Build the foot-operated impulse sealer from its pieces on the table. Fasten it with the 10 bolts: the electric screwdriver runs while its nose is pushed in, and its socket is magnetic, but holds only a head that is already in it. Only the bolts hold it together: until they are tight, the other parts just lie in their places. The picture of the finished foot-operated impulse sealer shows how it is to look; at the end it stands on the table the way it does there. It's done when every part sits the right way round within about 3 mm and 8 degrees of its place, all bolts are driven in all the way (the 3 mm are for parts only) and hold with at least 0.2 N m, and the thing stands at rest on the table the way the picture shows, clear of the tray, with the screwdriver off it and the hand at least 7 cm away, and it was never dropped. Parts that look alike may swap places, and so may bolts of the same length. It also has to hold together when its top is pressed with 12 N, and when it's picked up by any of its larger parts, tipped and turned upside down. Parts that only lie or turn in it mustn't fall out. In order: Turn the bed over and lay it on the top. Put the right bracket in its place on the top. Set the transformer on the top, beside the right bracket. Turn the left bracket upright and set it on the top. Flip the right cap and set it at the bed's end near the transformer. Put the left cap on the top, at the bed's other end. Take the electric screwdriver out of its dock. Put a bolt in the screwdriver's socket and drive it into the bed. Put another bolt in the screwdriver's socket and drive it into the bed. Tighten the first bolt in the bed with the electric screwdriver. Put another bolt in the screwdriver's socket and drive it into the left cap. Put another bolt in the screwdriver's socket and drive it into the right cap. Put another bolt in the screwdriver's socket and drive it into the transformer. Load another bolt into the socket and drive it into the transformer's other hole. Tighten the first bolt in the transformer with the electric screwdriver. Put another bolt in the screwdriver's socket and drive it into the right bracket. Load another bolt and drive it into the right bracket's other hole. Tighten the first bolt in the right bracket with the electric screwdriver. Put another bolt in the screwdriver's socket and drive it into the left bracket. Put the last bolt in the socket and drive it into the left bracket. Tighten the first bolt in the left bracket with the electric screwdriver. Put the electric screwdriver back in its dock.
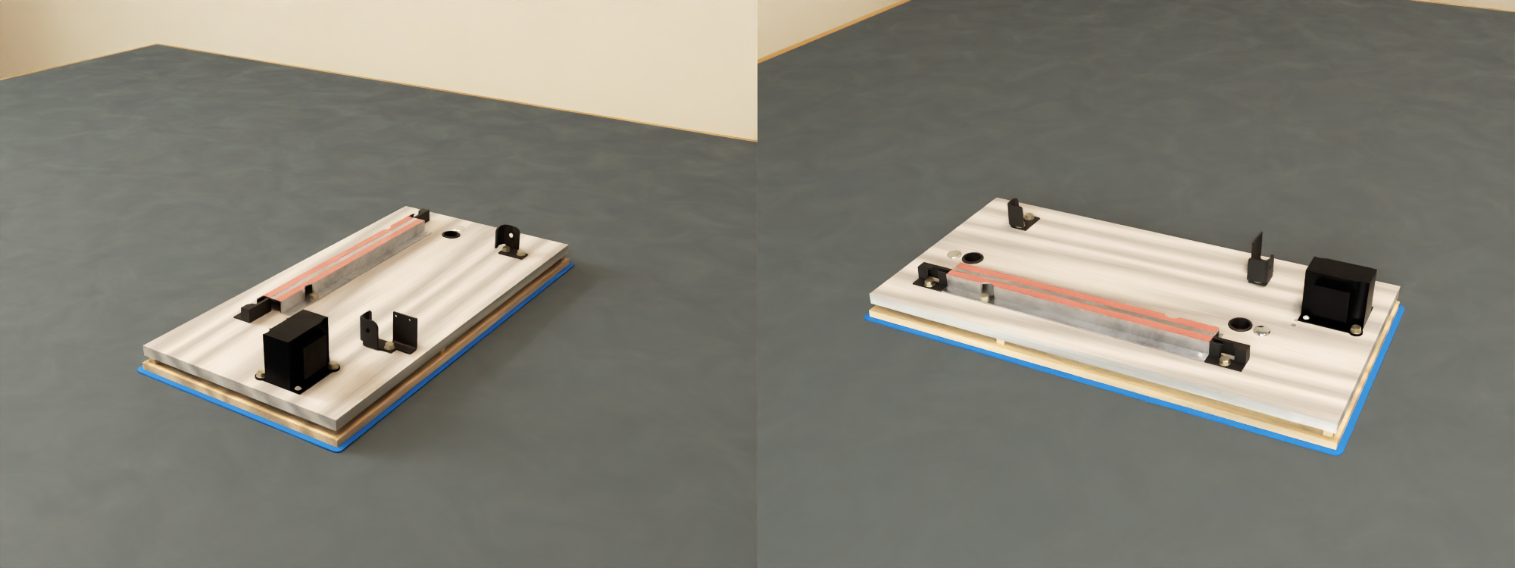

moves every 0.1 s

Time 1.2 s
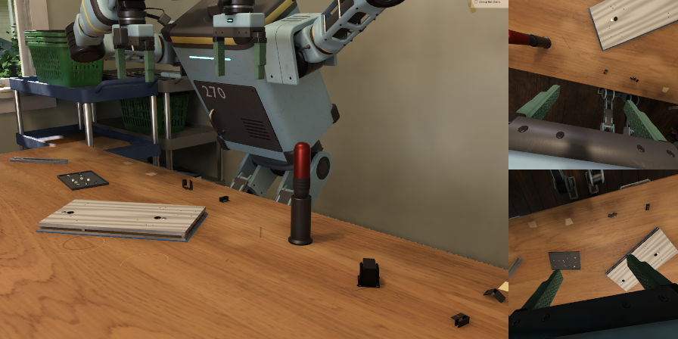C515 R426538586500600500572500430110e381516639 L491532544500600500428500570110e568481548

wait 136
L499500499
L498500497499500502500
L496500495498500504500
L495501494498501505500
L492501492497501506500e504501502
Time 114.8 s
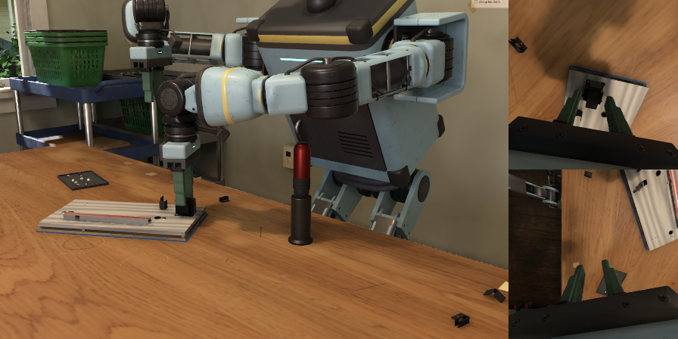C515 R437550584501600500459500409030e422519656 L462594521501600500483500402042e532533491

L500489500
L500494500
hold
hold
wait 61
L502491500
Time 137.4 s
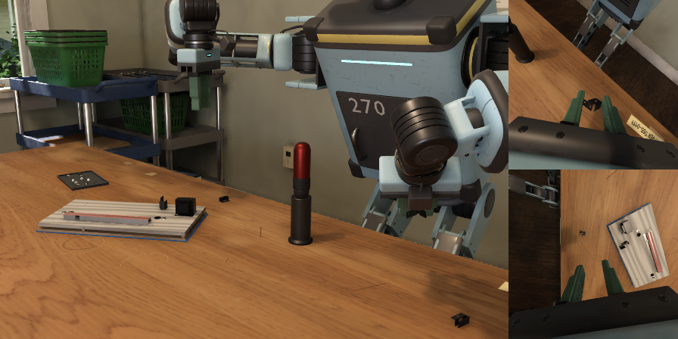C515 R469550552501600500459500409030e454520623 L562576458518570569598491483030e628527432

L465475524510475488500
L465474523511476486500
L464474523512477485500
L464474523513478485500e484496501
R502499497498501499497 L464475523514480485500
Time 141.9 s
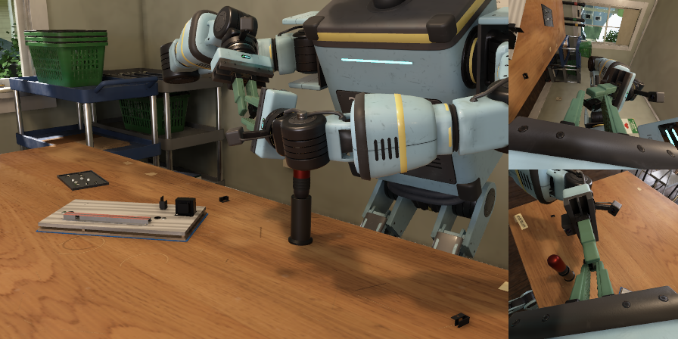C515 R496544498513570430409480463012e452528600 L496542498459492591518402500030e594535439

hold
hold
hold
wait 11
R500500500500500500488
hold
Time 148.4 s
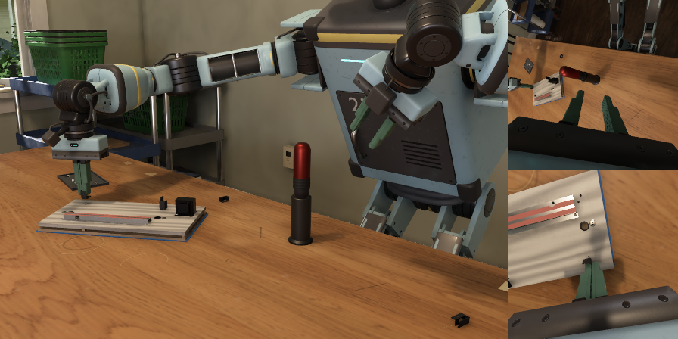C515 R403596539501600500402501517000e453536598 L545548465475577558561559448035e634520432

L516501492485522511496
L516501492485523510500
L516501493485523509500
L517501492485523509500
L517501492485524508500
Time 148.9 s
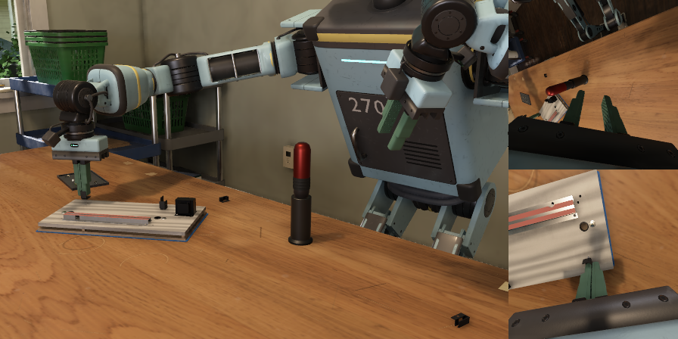C515 R403596539500600500402500517000e453536599 L554549461481588544520547414031e639520433

L516501492486525507500
L515500491486525506500
L515501491487526505500e506495501
Re500499499 L516500491487526504500
L517500491487526503500e507497502
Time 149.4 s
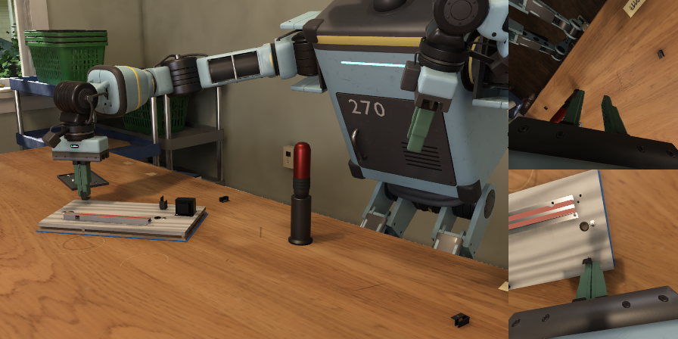C515 R404597539500600500401500517000e453536599 L562550456488595527471523407031e643517434

L517499491488527502500
L518502492489527501500
L517500491489527501500
L517501491489527499500
L516501492490527498500
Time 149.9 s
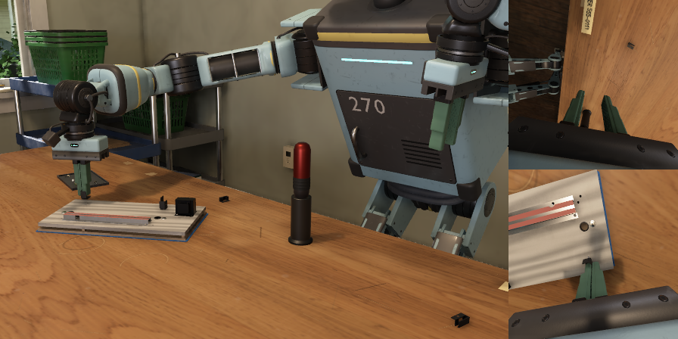C515 R403596539500600500402500517000e453536598 L572550451495599510428504430031e647518435

L514500492491526498500
L511500494493520498500
L508500496495513498500
L504500498498507499500
hold
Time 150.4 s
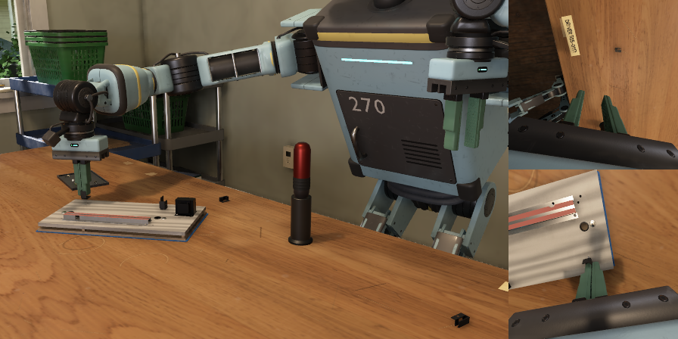C515 R403596539500600499402500517000e453536598 L577550448500600500410500457031e649518435

L500500500500500500500
hold
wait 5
R500502500
R500506499499501500500
R500509499
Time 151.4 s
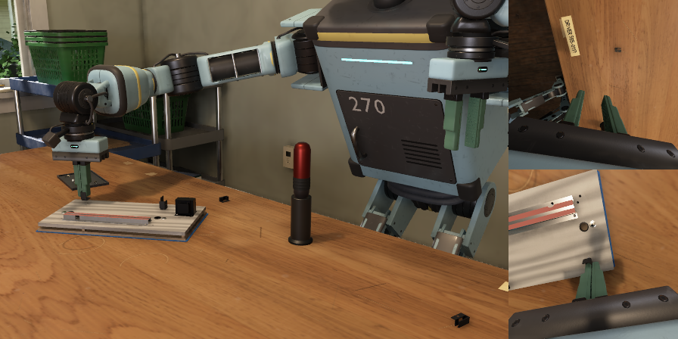C515 R403597539500600499402500518000e453536598 L577550448500600500410500457031e650518435

R500507499499500500500
R500505500499500500500
R500503500
R500502500
hold
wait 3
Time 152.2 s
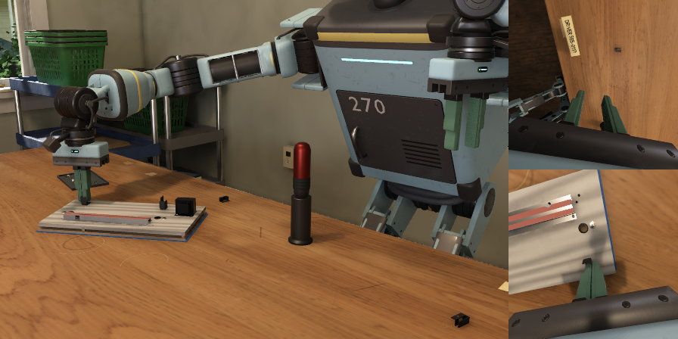C515 R403600539500600498402501518000e453537598 L577550448500600500410500457031e649518435

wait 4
R500502500500500500514
R500502500500500500509
hold
hold
R500499500
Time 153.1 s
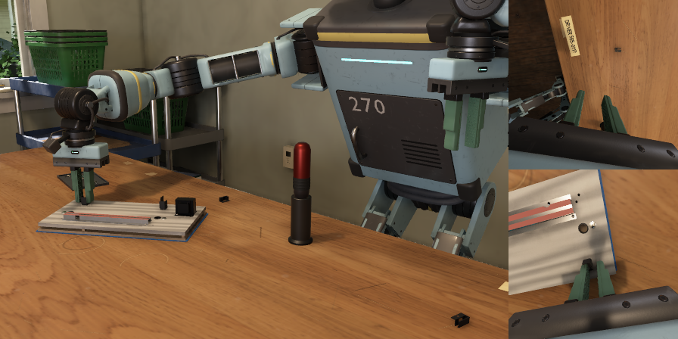C515 R403600539500600498402501518014e453538598 L577550448500600500410500457031e650518435

R500495500
R500490500500500500509
R500486500
R500486500
R500490501
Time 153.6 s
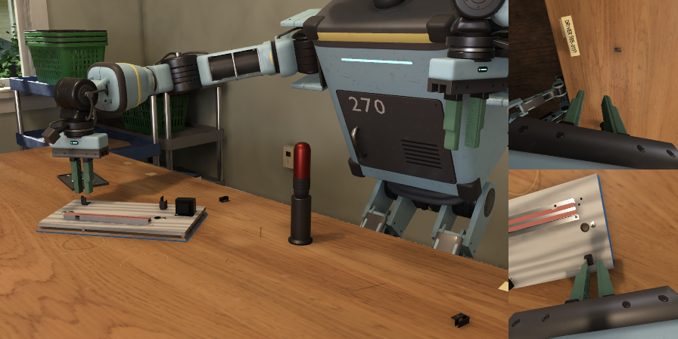C515 R403594539500600498402501518013e453535599 L577550448500600500410500457031e650518435

hold
hold
hold
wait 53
R500494500 L500505496499500500500
R501484500500499500500 L500514488498499499500e502501501
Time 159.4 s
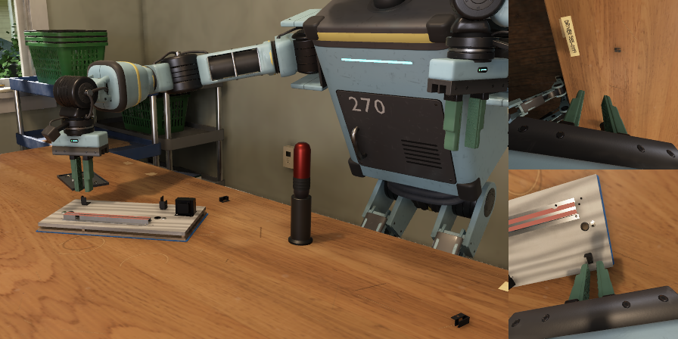C515 R403593539500600498402501518013e453535600 L577550448500600499410499457031e650518436

R511476502500494500504 L499524480496498498500
R526473505500485500500 L498532473494498497500
R536474508501479500503 L498537470494498496500
R541474510501477500500 L498538470493498497500
R541476509500476500504 L497538470493498497500
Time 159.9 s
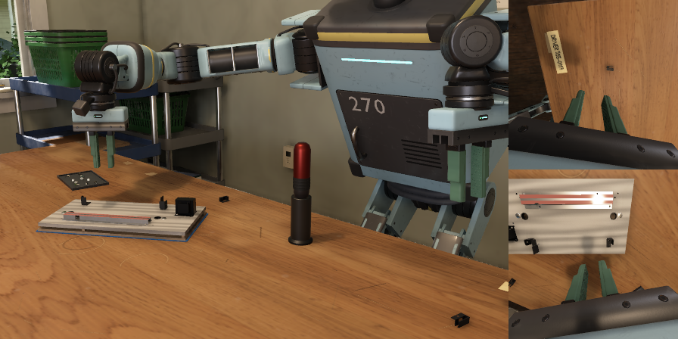C515 R417580542500600499400500490020e452530612 L576567434506599490412500453031e649523435

R541478508500476500500 L497538469493498497500
R541479508501476499504 L497538468493498497500
R541477509501476499500 L497538468493498497500e490510498
R541476508501476499500 L498533473493498497500
R540476507501476499500 L498523480495499498500
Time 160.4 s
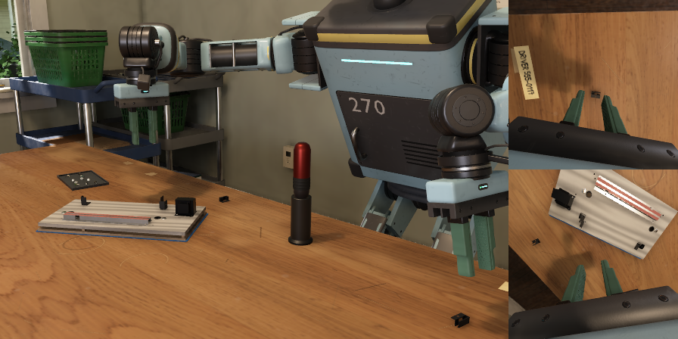C515 R439567547500600499414499448028e454527622 L575588417513597478414500450031e645529434

R540475507501476500500 L498514487497499499500
R542476508500476500500
R542476509500476499505 L500501499
R541477509501476499500
R535480508501479499497 L500500500
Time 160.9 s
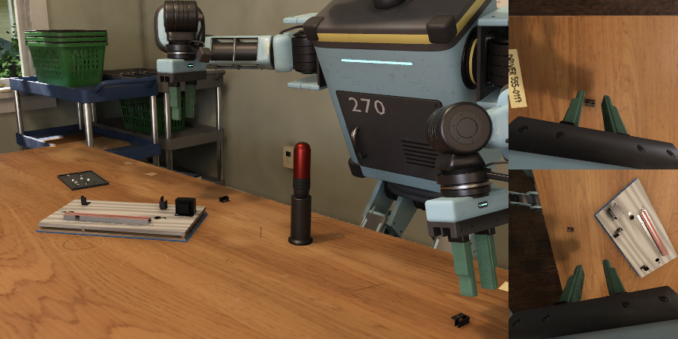C515 R461554551499600500445499416033e454523625 L575591414514596476414500449031e643531434

R526484506501485499500
R516490504501491499500
R507495501
hold
R500500500500500500500
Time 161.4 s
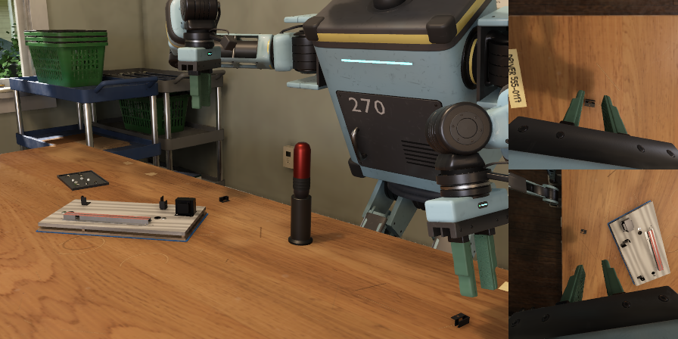C515 R469549553500600500459500409030e454521624 L575591414514596476414500449031e643531434

hold
hold
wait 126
L499501501501500501500
L498505503504499503500
L497509505508498505505
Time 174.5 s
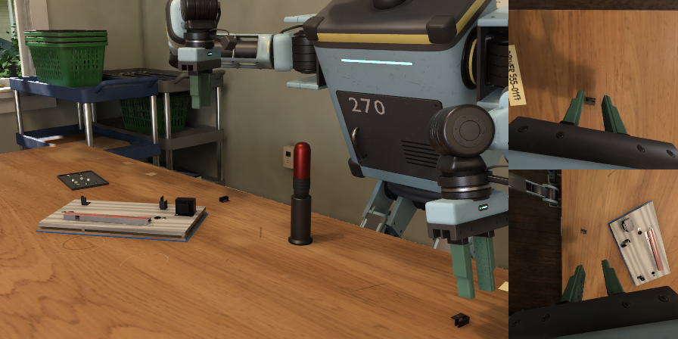C515 R469549553500600500459500409030e454521624 L574593415512597480415500448031e644531434

L495513508511497507500
L494514510513496508500
L494512508511497507497
L495508505508498505500
L497504502504499503500
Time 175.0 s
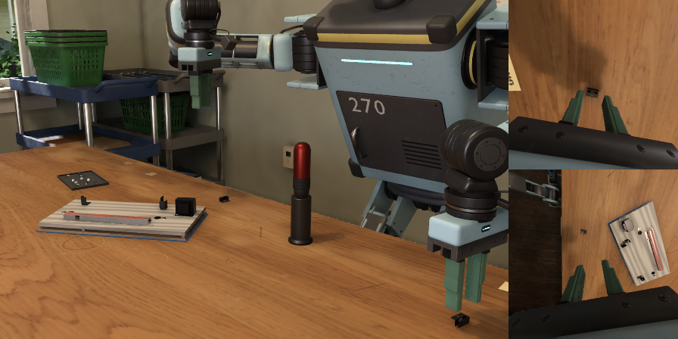C515 R469549553500600500459500409030e454521624 L571598419501600499417500444033e646534435

L500501501
hold
L500500500
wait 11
L500503500
L500509501501500500500
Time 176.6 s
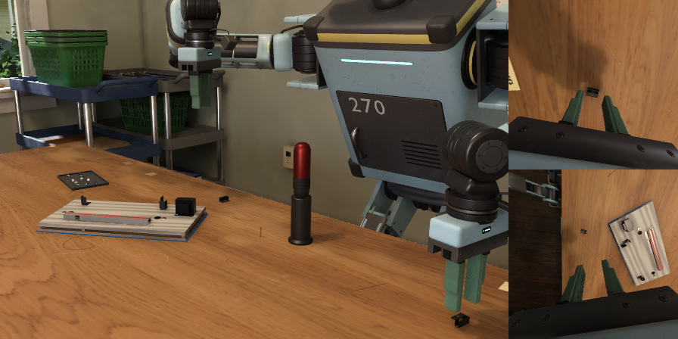C515 R469549553500600500459500409030e454521624 L571599419500600499417500444033e646534435

L501514501
L501513500
L500510500
hold
hold
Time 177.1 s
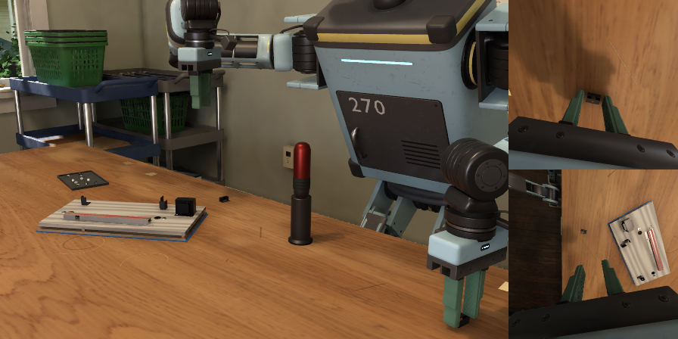C515 R469549553500600500459500409030e454521624 L571605419500600500417500444033e645536436

hold
hold
Le500504501
hold
hold
L500500500500500500467
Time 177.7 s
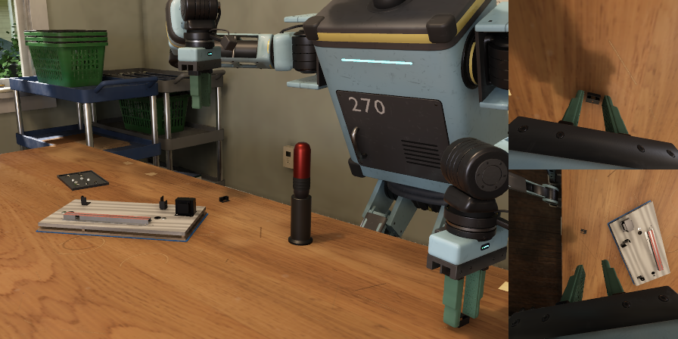C515 R469549553500600500459500409030e454521624 L571604419500600500417500444033e645537436

hold
hold
hold
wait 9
R500500500500500500503
R501500497498503498500 L500493501
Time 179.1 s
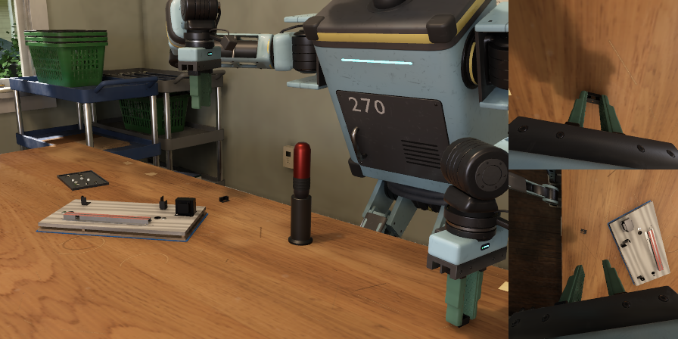C515 R469549553500600500458500409033e454521624 L571604419500600500417500444022e645537436

R503499492496508494495 L499482501
R506498487493514491500 L492474508503499503500
R508498483491518488492 L481472520509498508500
R508498482490521485500 L472473530512498511500
R508497481491522483500 L466474535514498513500
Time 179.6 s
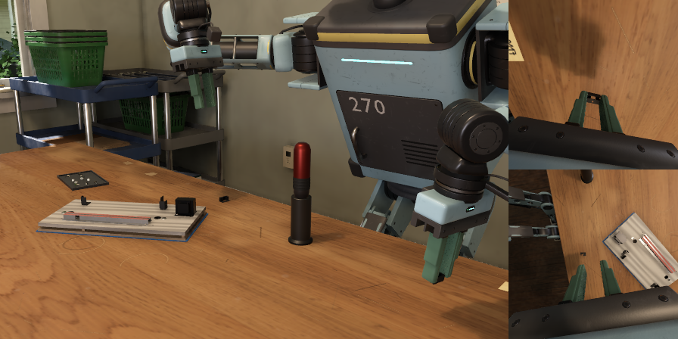C515 R473548545519597483432500426025e455523626 L562590429488598513419497442022e645535435

R509496480492521482500e502501507 L464474536515498514500
R508496480493520481497 L464473534515497514500
R508495481494520481500 L466473534515497514500e493500499
R508495480495520480500 L466473534515498514500
R508495480496519478500 L466473533516498515500
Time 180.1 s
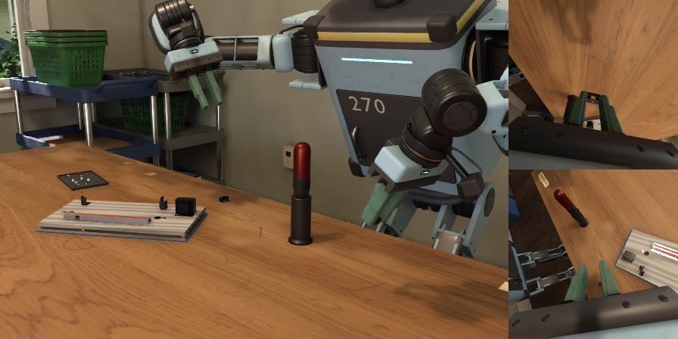C515 R477546534541582461413522456022e455524629 L543576447462585537423494437022e641535435

R508495481496518477496 L465474533516498514500
R508494481497517477500 L465473533516498514500
R508494482498515476500 L465473534516498514500
R508494482499514475500 L466474534515498513500
R507494482500513475500 L467474535515498513500e483512501
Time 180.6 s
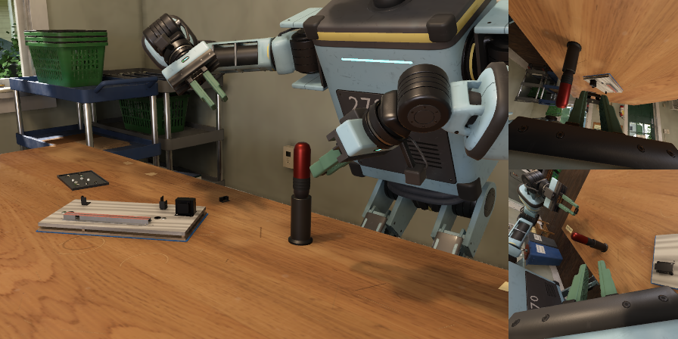C515 R482543524559558444423560480018e456528630 L524561466442559557427494432022e633542435

R507493482501512475500 L467472535516498513500
R507493483501511474500 L468470534516499513500
R507492483501509473500 L468469532516499513500
R507493482502508472500 L467469532516499514500
R506493482502507472500 L468471532516499513500
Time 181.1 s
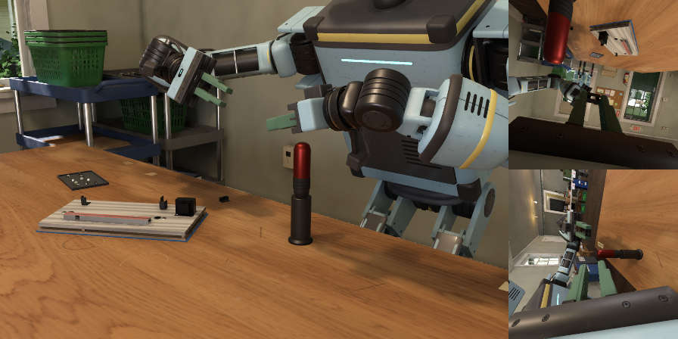C515 R485539514570527434459591494018e456535627 L506545484431524568429497429022e620551437

R506493482503505472500 L470472532516499513500
R508493481503504473500 L475477527514499511500e475518513
R512494478502503475500 L482483519510499508500
R515497479502502483500 L490490511506500505500
R516500482501501492500 L496496505
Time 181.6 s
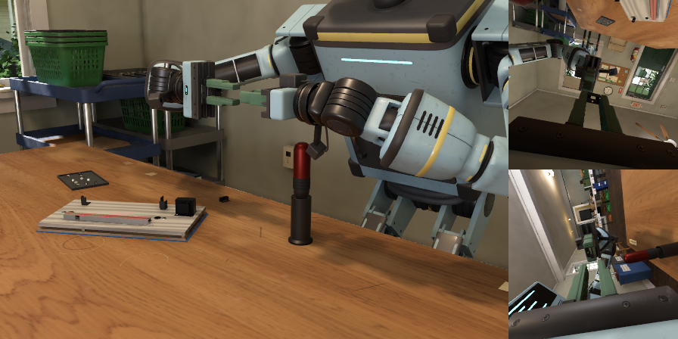C515 R491536504572500430500600500018e456544619 L496535495429500570430500429022e608559443

R511500488
R505500495
hold
hold
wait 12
R501500499
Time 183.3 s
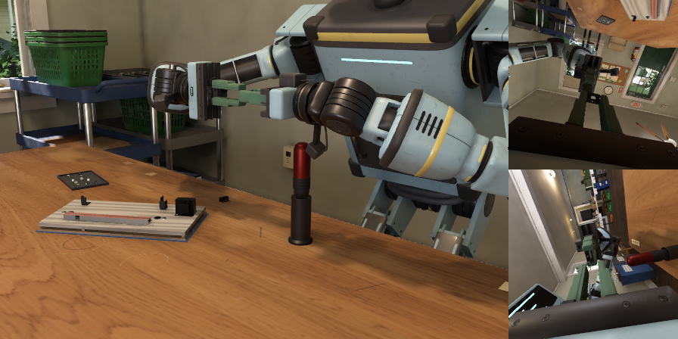C515 R493536501571500430500600500018e456545617 L496535495429500570430500429022e607559444

R504500495501500500500
R508499491502501501500
R509499491
R507500494
R504500497
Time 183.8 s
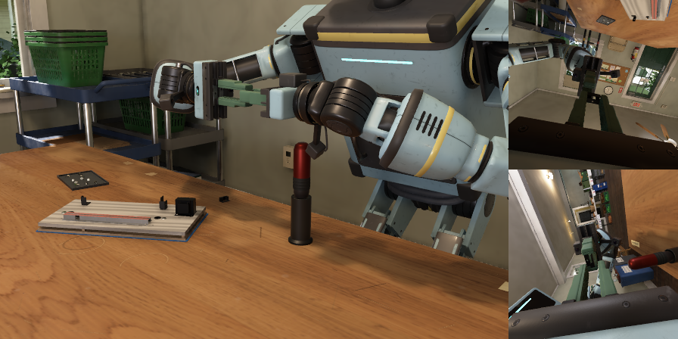C515 R497536498571502429499600502018e455544613 L496535495429500570430500429022e607559444

L500500500
hold
hold
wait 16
R500500500500500500482
hold
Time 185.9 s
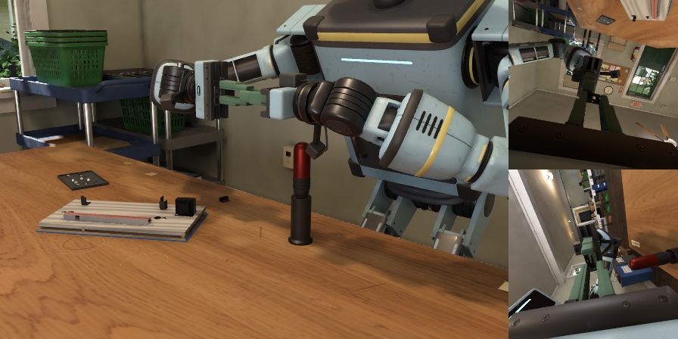C515 R497536498571502429499600501008e455544613 L496535495429500570430500429022e607559444

hold
hold
hold
hold
hold
R500500500 L500500500
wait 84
R500500500500500500516
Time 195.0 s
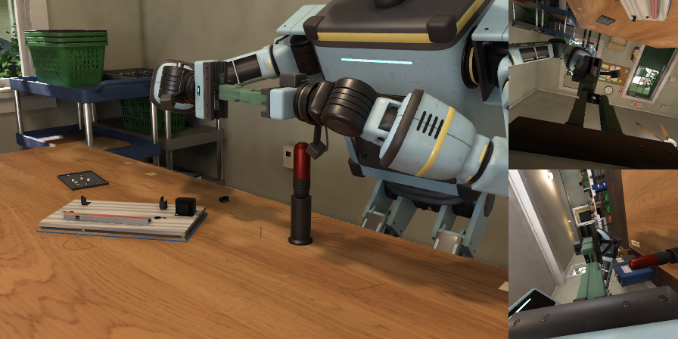C515 R497536498571502429499600502000e455544613 L496535495429500570430500429022e608559443

hold
hold
hold
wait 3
R501500499
R502500498499501500500
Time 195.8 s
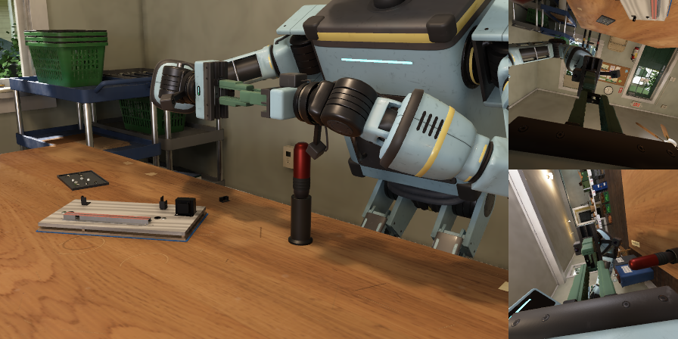C515 R497536498571501429499600501016e455544613 L496535495429500570430500429022e608559443

hold
R501500500500501499500
hold
R500500500500500500500
hold
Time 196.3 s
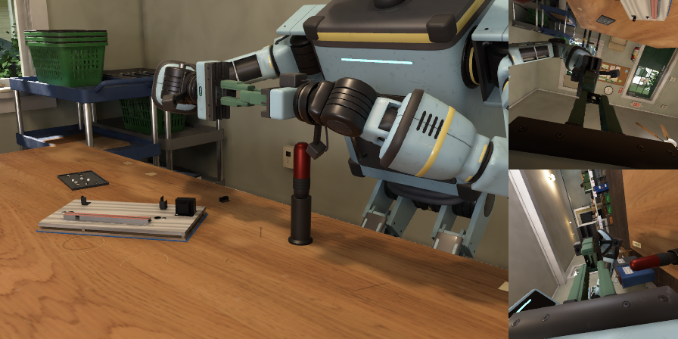C515 R498536497570501429500600501016e455545613 L496535495429500570430500429022e608559443

Re502508499
hold
hold
hold
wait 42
R500500500500500500494
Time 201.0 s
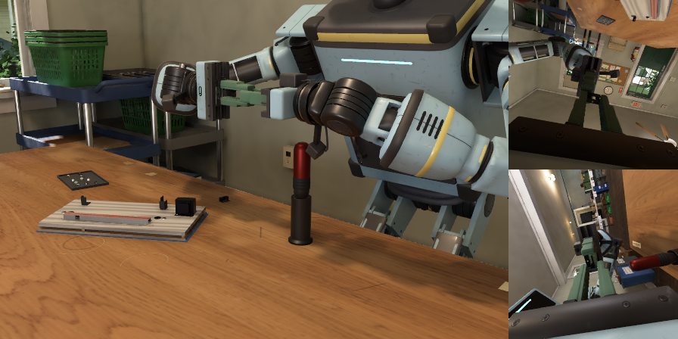C515 R498536497570501429500600501016e456547613 L496535495429500570430500429022e608559443

hold
R500500500500500500497
hold
hold
hold
R500500500500500500497
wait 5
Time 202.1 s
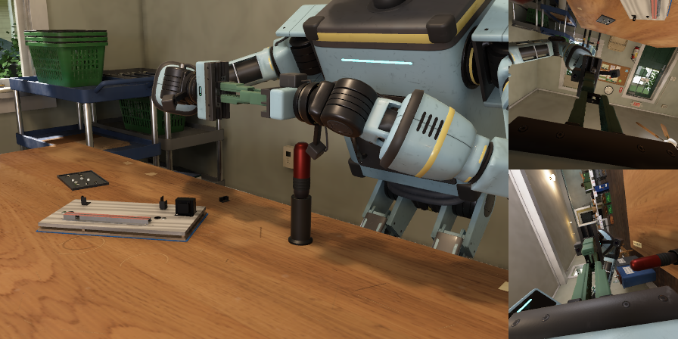C515 R498536497570500429501600501008e456547613 L496535495429500570430500429022e608560443

hold
hold
hold
hold
hold
L500500500500500499500
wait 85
L500500500500500500509
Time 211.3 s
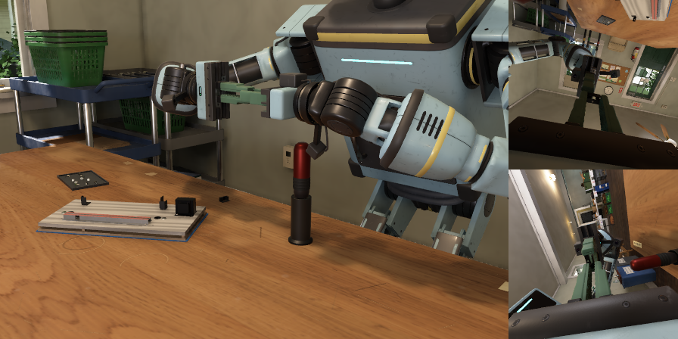C515 R498536497570500429501600501007e456547613 L496535495429500570430500429022e608559443

hold
L500500500500500499509
R500500500
hold
L500500500
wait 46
L500500500500500500490
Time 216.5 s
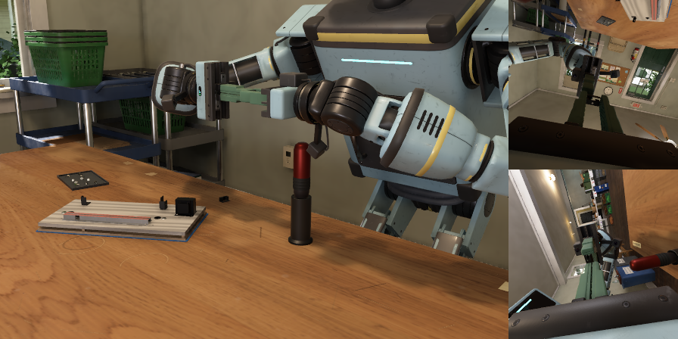C515 R497536497570500429500600501000e456547613 L496535495429501570430501429023e608559443

hold
hold
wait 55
R500500500500500500509
R497499501501500501500
R495498502503501503508
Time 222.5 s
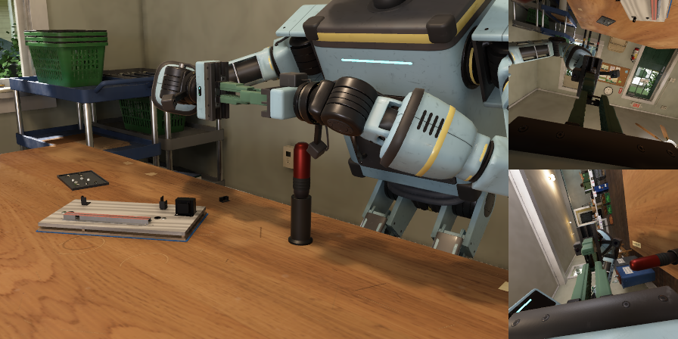C515 R497536498570501429500600501009e456546613 L496535495429501570430501429022e608559443

R495498501504501505500
R497498499505501505506
R497498498506501506500
R498497499506501506505
R497497499505501506500
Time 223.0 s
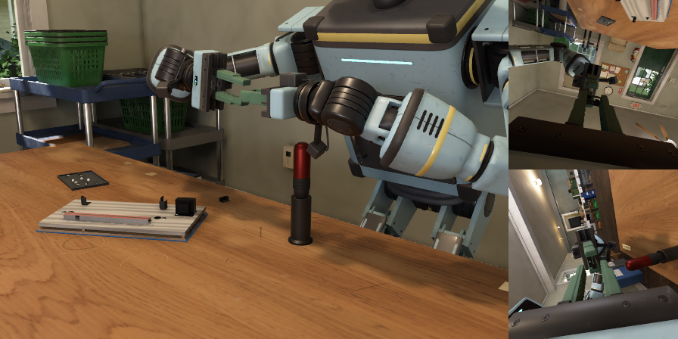C515 R495534497568515428490599511026e454538613 L496535495429501570430501429022e608559443

R497497499505501505500
hold
R499500500501500501500
hold
hold
